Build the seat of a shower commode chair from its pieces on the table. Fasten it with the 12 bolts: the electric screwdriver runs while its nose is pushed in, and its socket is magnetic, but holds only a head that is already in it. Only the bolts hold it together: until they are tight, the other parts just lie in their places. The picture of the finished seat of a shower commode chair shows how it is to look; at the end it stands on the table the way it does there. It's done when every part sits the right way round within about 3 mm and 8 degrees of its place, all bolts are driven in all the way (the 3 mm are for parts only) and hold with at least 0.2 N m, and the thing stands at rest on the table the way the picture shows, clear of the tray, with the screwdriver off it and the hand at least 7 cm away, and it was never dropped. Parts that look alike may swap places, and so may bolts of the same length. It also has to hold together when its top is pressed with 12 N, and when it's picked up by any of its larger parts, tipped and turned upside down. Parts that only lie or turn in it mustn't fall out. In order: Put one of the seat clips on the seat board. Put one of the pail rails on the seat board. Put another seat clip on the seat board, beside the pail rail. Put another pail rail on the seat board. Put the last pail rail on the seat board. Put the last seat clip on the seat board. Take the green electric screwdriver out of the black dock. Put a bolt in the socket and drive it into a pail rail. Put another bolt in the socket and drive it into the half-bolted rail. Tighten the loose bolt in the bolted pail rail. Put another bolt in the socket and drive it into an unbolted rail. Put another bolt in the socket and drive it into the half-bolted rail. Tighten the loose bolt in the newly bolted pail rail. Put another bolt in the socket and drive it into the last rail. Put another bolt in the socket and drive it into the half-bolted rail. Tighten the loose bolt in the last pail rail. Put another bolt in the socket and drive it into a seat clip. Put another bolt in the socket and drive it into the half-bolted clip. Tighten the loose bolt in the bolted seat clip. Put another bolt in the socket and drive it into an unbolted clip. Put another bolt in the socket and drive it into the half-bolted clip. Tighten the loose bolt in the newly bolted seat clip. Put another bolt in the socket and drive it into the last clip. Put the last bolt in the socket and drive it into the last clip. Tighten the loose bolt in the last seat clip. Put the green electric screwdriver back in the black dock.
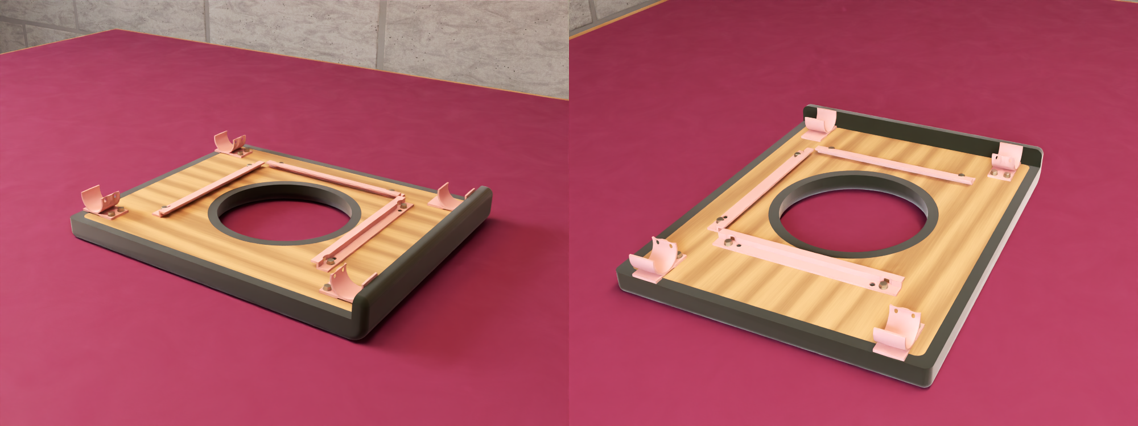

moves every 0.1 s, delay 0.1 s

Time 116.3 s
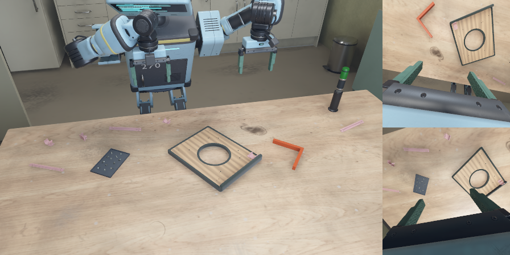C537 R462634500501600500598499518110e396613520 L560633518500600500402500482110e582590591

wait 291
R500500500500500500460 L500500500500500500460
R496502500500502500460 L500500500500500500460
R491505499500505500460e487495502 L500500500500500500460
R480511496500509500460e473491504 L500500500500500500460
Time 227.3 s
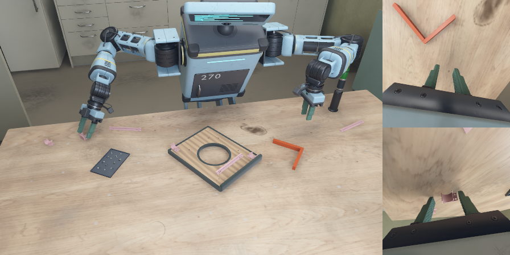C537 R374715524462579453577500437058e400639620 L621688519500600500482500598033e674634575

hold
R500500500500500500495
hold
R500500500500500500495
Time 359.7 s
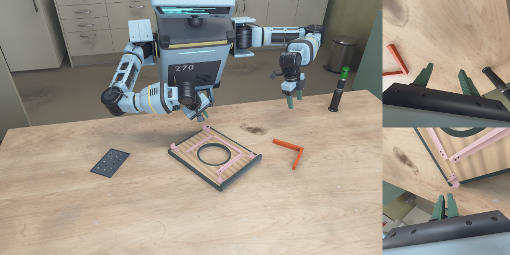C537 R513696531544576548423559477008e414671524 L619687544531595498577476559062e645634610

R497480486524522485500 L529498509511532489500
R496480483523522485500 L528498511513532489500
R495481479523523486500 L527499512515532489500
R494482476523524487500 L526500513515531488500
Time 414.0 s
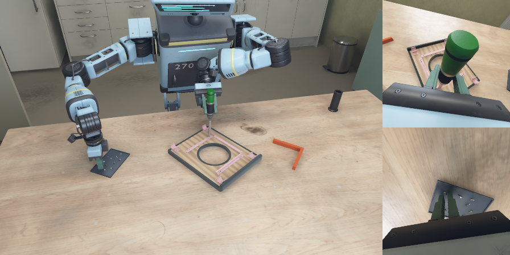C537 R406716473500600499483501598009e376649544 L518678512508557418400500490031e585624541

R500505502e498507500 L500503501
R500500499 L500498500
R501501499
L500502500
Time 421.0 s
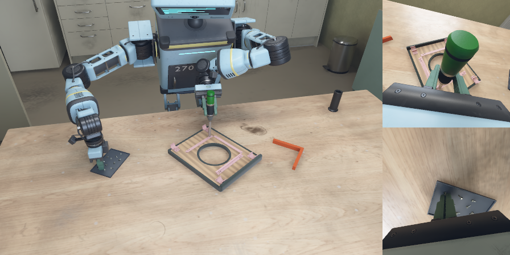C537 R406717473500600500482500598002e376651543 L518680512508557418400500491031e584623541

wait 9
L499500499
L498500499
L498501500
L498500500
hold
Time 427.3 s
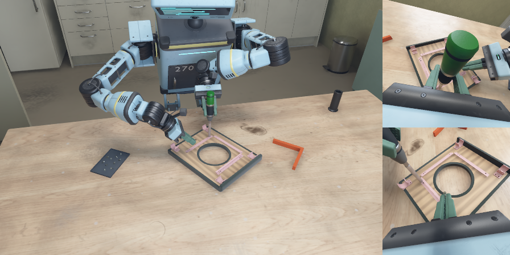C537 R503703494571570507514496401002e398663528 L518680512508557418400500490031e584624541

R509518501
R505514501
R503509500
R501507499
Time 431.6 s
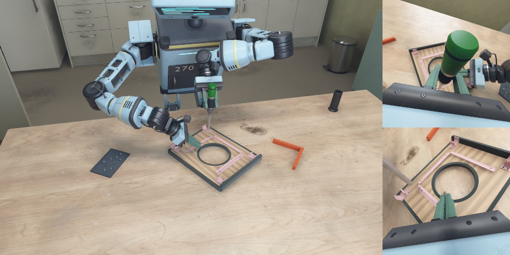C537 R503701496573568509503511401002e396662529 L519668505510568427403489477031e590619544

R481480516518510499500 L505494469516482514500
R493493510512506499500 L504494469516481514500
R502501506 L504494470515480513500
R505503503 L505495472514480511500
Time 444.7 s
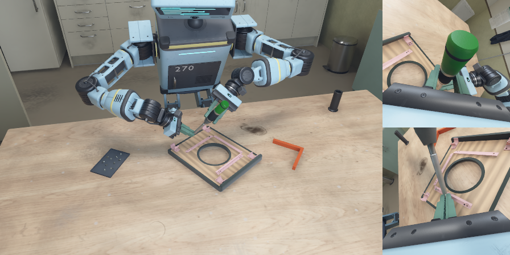C537 R500697501575565514493529405001e391660532 L515668488432549445428442537031e617643558

L499498501492513505500
L500498501495507503500
hold
hold
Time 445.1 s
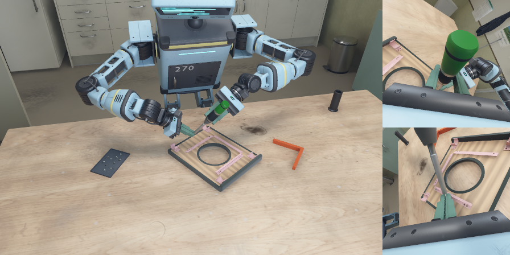C537 R500696501575565514493529405001e391660532 L514668488426543448434442547031e619644559

hold
hold
L501499500
hold
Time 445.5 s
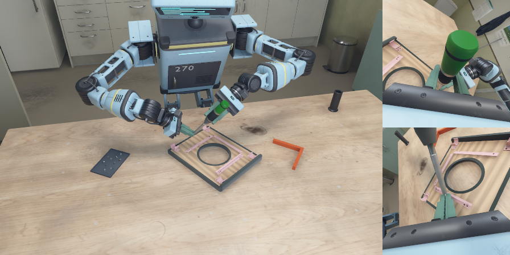C537 R500696501575565514493529405001e391660532 L515668488426543448433442547031e619644559

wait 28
L500499500
hold
hold
L500500500
R500501500500500500514
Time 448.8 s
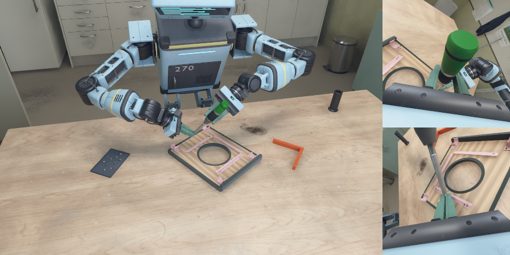C537 R500697501575565514493529405002e391660532 L514668488426543448433442547031e619644559

R500501500500500500508
L500499500
hold
hold
hold
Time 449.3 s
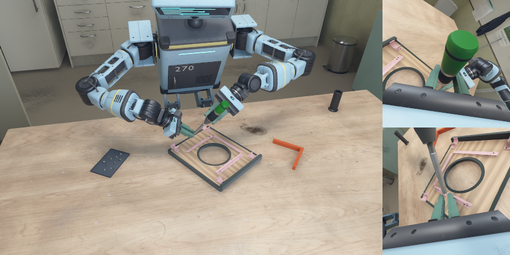C537 R499697501575565514493529405009e391660532 L514668488426543448433442547031e619644559

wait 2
R499498500
R495495500
R489493499498498500500 L498499501499501499500
R482492496492493501500 L494499502497502496500
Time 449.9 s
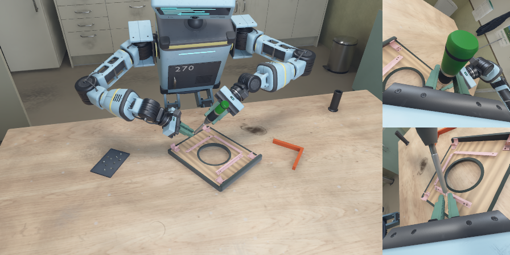C537 R497695501575565514494528404009e390659532 L514668488426543448433443548031e619644559

R477494494484486502500 L487500503494504492500e491491492
R475499493478480502500 L476502504489509487500
R475505493474475502500 L466502505484513482500
R474507493473473503500 L461504506482515479500
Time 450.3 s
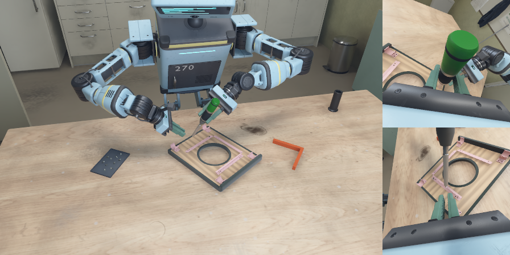C537 R487695498569571513521499402009e386657535 L505669489428549450432464564031e612639553

R474506493474472503500 L462505506482515479500
R474506494475471503500 L469509506485513482500
R473506494475471503500 L479512504489510487500
R473505494476470504500 L490513502
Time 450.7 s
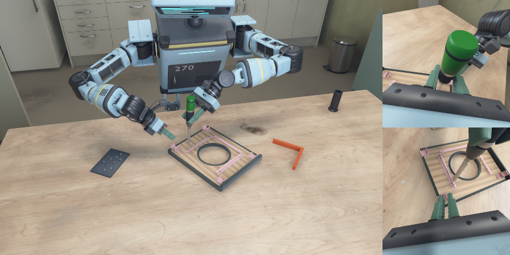C537 R474698495559580511563463431009e383657538 L490673491433557452442500581031e599634546

R474505494477469504500 L497514501499502499500e497504498
R475505494478469504500e493494504 L500511501
R474505493479468504500 L500506501500500500500
R474504493479467504500
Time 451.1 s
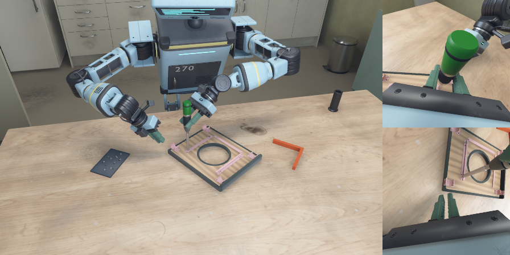C537 R464699493550586510585453475009e380655540 L490677492433557452442500582031e598636545

R475506494481467504500
R474506493482467505500
R474505493483466505500
R474504493484465505500
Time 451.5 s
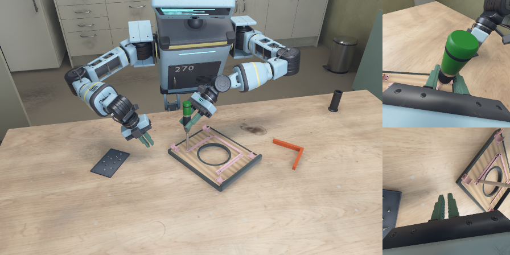C537 R453702490540591508586460531009e378654542 L490678492433557452442500581031e598636545

R473503494484465505500e495494504
R472504494485465505500
R472504494487464506500
R473504493488464506500
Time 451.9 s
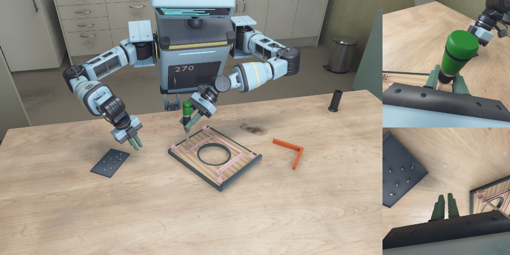C537 R441704487529595506559477577009e376653543 L490678492433557452442500581031e598636545

R474504493489464506500
R474504493490463506500
R474504492491463506500e498495501
R475503492492463506500
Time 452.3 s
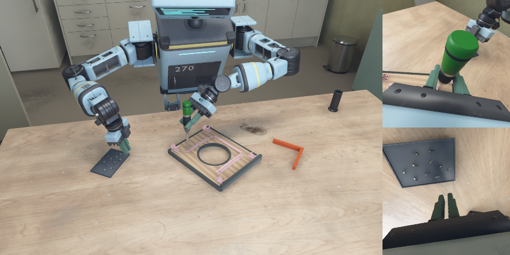C537 R428705483517598503504496600009e375652544 L490678492433557452442500581031e598636545

R474502493492463507500
R474503494494462507500
R473504493495463507500
R475505494496465507500
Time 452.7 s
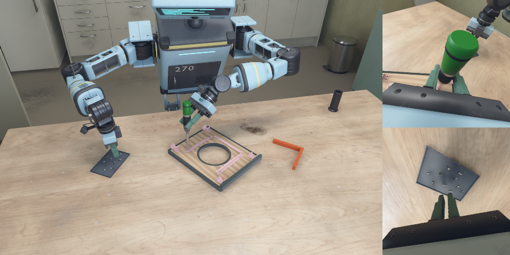C537 R417707480506600501451502587009e374651545 L490678492433557452442500581031e598636545

R479507496497470506500
R486513498499481504500
R493517499499492502500
R499514499500497501500
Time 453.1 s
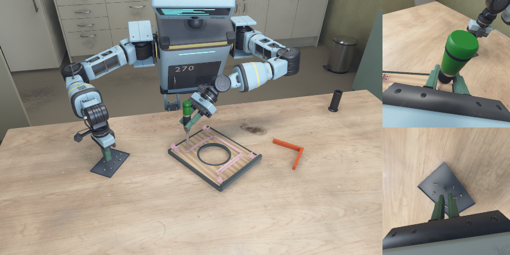C537 R412713479500600500431500573009e373652546 L490678492433557452442500581031e598636545

R500508500
R501504500
hold
hold
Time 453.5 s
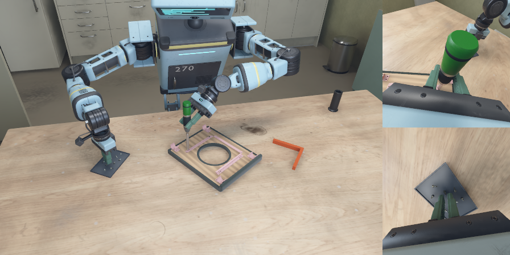C537 R412714479500600500431500573009e374653546 L490678492433557452442500581031e598636545

hold
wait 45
R500502500499502500500e499497500 L500500499
R500504499499504500500 L499501498
R500505499 L499501499
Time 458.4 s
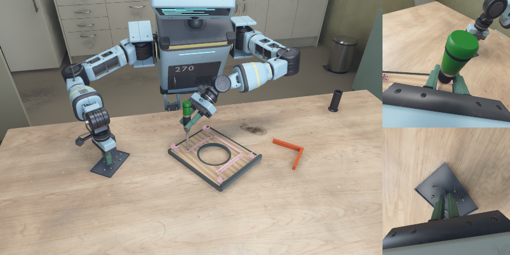C537 R412715479500600499434501575009e374652546 L490678491433557452442500581031e598636545

R501506499 L499501500
R500505500 L500501500
R500503500
R499502500 L501500500
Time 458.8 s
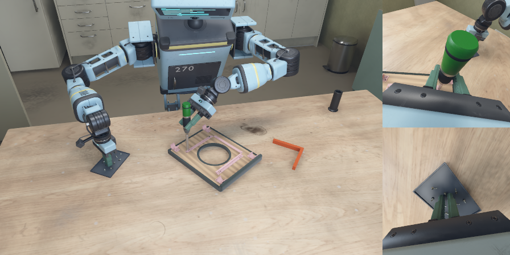C537 R412717479500600499434501575009e374653546 L490679491433557452442500581031e598637545

L500501500
hold
L500501501
R500501500500501500491
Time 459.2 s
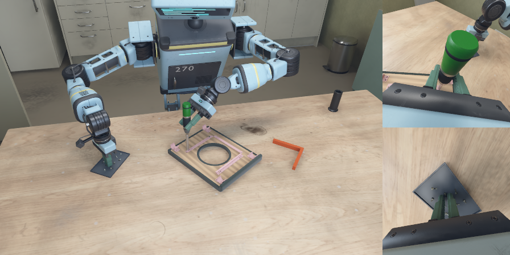C537 R412717479500600499434501575008e374653546 L490679491433556452442500581031e598637545

hold
R500501500
hold
hold
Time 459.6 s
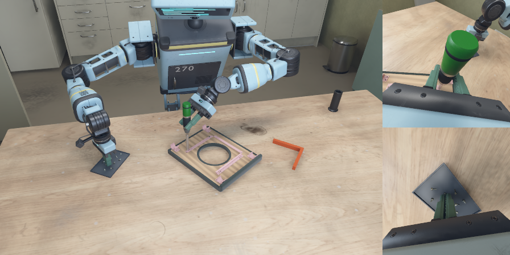C537 R412717479500600499434501575002e374653546 L490679491433556452442500581031e598637545

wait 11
L500500499
L500499499
L500498499
L501497500
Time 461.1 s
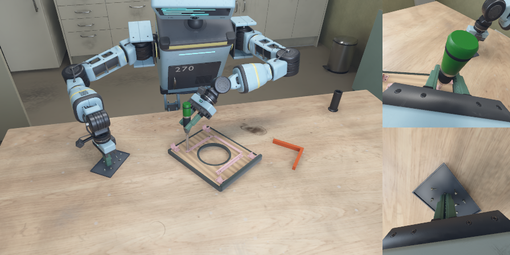C537 R412717479500600499434501575002e374653546 L490679491433557452442499581031e598637545

hold
L500499501
L500500501
L501501500
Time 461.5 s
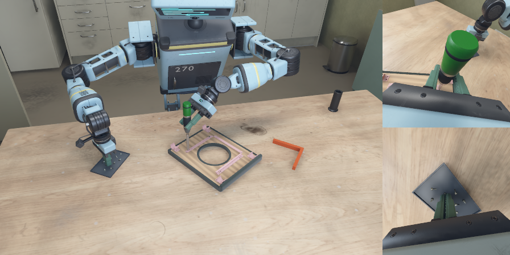C537 R412717479500600499434501575002e374653546 L490678491433557452442500581031e598637545

L501501499
L500501500
L500501500
hold
